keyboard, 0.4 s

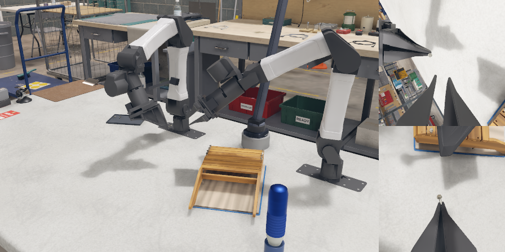R -84 485 1188, 39 86 -33, -7 -33 -94, 1. L -8 466 1169, -80 59 -4, 58 76 -31, 16. Camera 618, -1 38 92, 100 2 0

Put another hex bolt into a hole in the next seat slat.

R> d27 r6 s16 i3 e3 l5 x1 L> d1 w2 j1
